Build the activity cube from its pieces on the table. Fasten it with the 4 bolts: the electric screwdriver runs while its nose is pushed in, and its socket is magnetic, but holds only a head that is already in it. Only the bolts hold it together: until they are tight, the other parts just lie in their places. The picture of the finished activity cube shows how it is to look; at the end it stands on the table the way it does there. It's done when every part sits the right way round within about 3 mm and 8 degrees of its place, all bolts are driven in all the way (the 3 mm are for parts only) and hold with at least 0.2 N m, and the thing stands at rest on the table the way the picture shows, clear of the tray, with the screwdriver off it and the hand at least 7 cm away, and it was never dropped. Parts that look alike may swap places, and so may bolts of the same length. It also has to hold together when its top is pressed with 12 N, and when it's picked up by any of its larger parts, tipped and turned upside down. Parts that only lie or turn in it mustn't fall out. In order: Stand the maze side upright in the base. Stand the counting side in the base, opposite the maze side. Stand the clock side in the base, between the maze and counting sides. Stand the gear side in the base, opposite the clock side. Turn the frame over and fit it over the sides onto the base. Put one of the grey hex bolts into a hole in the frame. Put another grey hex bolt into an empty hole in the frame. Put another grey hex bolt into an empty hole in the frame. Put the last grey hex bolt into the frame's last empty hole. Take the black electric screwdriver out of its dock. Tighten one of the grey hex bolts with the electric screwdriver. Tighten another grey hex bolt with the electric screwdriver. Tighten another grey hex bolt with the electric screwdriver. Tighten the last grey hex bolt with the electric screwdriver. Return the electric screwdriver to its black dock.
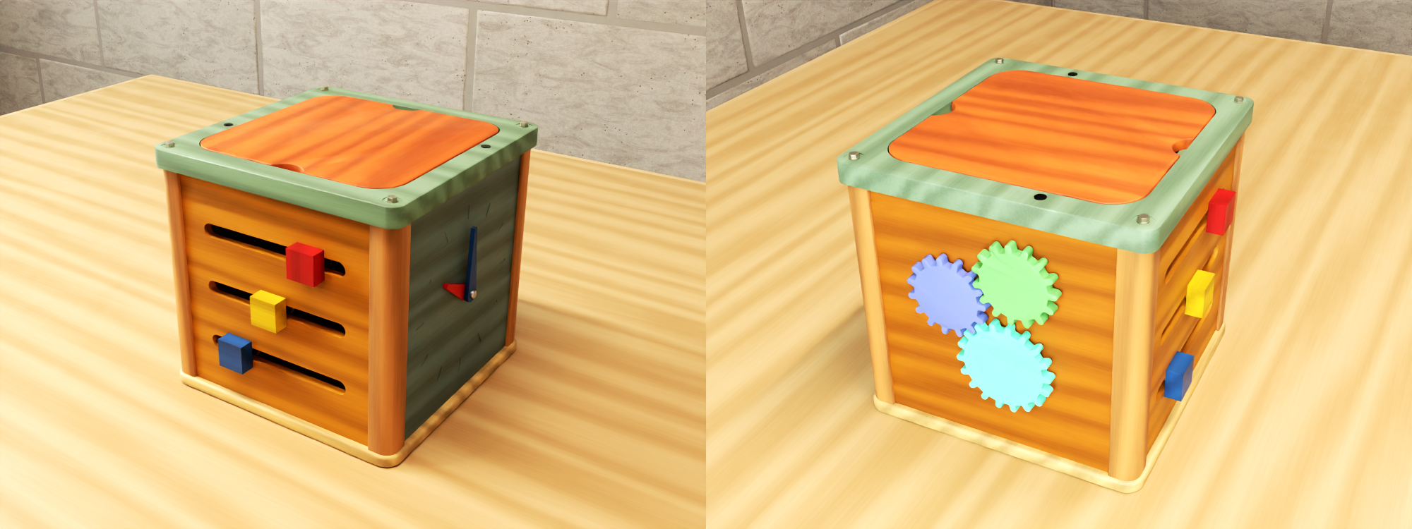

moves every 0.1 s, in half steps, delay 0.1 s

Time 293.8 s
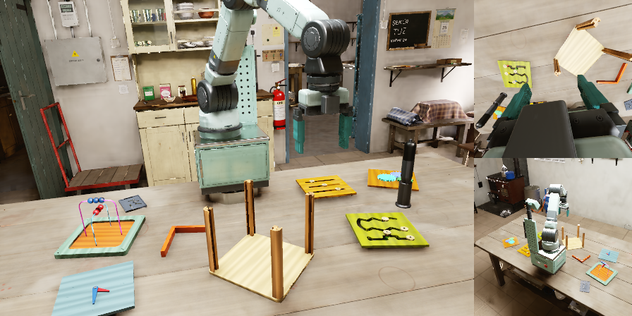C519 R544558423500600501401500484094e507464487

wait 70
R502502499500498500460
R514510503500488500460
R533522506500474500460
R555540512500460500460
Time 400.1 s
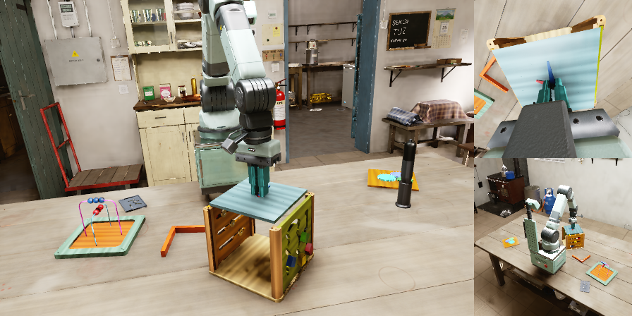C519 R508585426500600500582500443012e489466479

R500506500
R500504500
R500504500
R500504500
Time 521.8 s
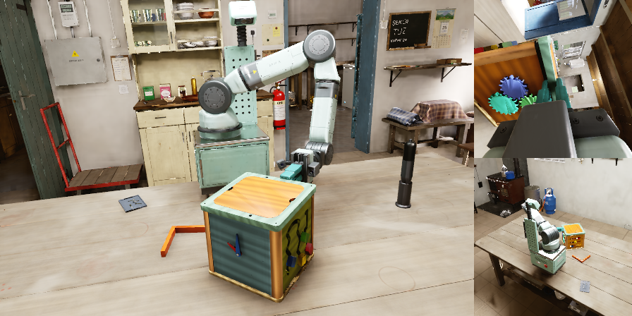C519 R525585443442504419498400497014e565507519

R501502502499500503500
R501504502496500502500
hold
R502502499498500501500
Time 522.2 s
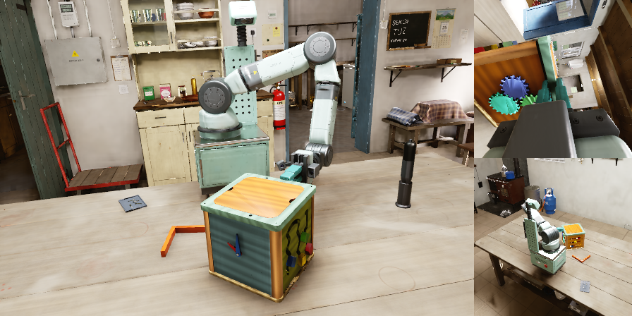C519 R525586443442502419499400498014e566508519

R502502499498500501500
R501504502
R501504502496500502500
hold
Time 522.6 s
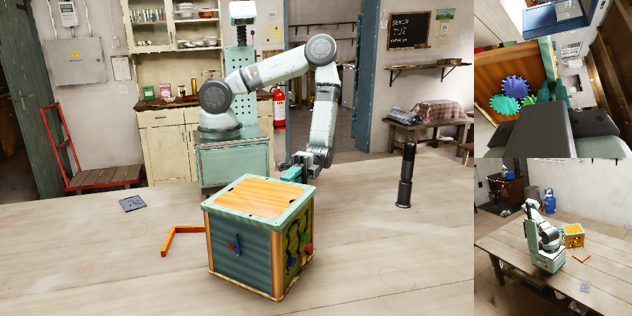C519 R525586443442501419500400499014e566510519

R500498500500500500500
hold
hold
hold
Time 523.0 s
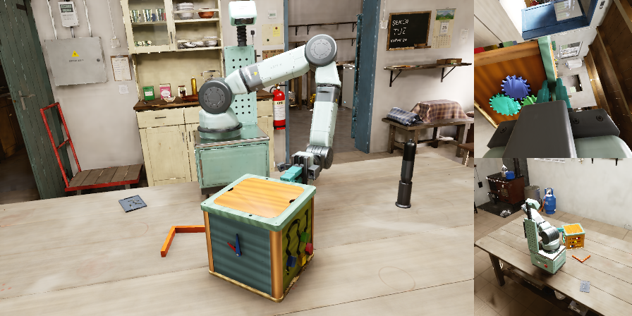C519 R525586443442501419500400499014e566510519

R500500500500500500500
hold
hold
R501500502498500501500
R500502500
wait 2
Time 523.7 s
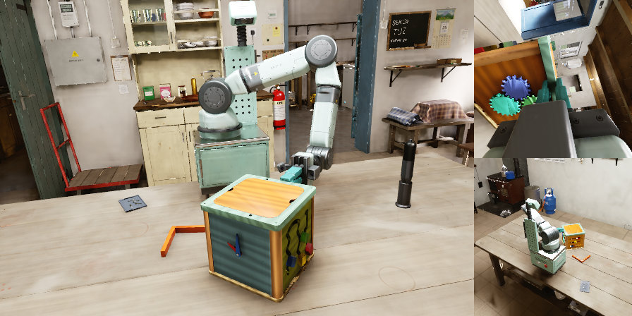C519 R525587443442500419500400500014e567510519

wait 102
R501500502
hold
R501502502
hold
R500504500
R500500500
